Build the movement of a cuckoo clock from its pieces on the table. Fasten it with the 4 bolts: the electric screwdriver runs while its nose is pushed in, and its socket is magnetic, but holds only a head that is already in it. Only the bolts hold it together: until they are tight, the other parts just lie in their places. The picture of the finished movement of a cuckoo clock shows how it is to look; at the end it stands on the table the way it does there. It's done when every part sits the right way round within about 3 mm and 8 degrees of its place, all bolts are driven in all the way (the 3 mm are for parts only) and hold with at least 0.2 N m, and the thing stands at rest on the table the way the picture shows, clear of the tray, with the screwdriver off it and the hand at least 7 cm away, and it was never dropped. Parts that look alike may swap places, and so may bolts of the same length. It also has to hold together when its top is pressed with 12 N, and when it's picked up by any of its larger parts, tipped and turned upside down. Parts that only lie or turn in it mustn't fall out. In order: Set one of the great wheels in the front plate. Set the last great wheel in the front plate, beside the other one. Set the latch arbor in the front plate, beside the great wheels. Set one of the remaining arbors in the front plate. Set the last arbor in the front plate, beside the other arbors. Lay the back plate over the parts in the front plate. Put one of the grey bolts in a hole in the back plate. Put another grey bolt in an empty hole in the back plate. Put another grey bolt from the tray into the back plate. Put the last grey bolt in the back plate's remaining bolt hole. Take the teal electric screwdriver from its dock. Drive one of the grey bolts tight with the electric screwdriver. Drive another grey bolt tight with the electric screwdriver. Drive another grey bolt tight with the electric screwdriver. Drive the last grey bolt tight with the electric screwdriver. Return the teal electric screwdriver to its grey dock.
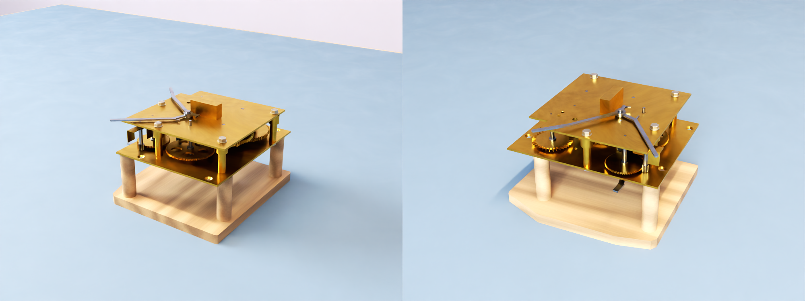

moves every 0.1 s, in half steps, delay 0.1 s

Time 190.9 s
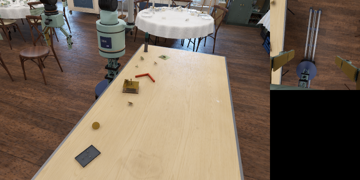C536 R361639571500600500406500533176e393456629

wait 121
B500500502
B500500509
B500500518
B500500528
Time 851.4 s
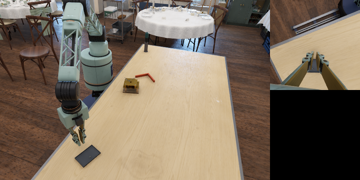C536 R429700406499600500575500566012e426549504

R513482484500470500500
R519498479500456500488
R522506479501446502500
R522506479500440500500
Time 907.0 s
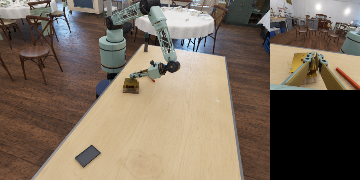C536 R499690557414543529533501594006e529568600

R497496500
hold
hold
hold
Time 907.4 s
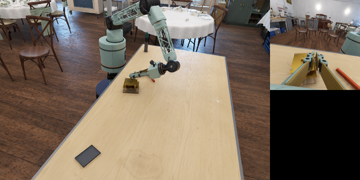C536 R499689557414543529533501594006e528567601

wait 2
R502502499
R505504496
R506504495
hold
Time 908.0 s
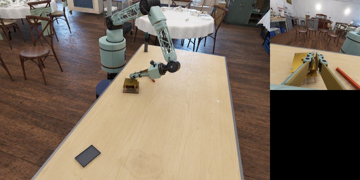C536 R500690556415543530533501594006e529568600

hold
R500502500
hold
hold
hold
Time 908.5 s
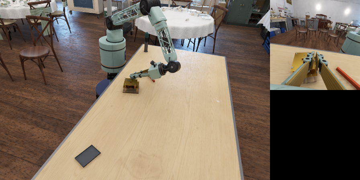C536 R500690556414542529533501594006e529569600

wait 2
R496502501
R491504502
R491504502
hold
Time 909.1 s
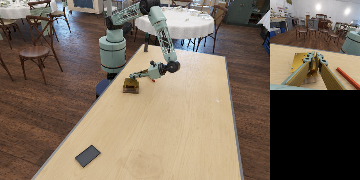C536 R499690556415543529533501594006e528568600

hold
hold
hold
hold
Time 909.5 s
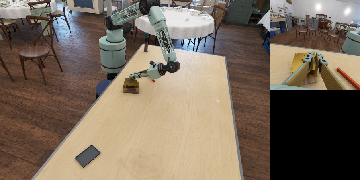C536 R499690556415543529533501594006e528568600

hold
hold
hold
hold
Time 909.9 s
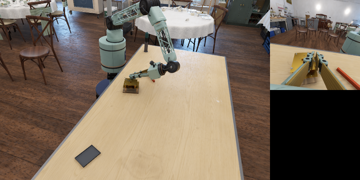C536 R499690556415543529533501594006e528568600

hold
hold
hold
R500502500501500504500
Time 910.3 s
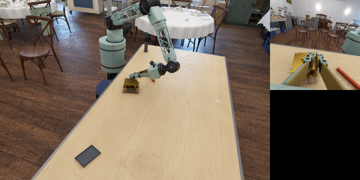C536 R499690556415543529533501594006e528568600

R502502499503500510500
R502504499505500512500
R502504499
R502502499501500504500
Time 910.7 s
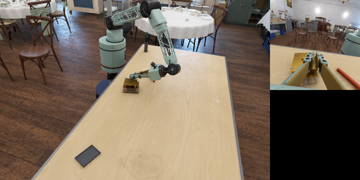C536 R499691556412537531533501594006e530573599

R500500500
hold
hold
hold
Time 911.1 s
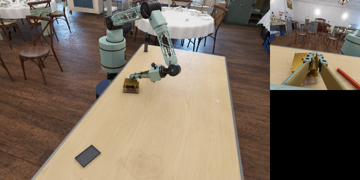C536 R499690556412536531533501594006e530574598

hold
hold
R500500500500500500514
R500500500500500500507
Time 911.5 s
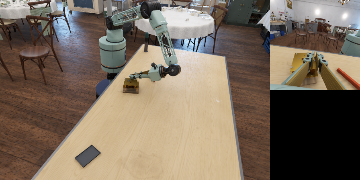C536 R499690556412536531533501594006e530574598

hold
hold
hold
hold
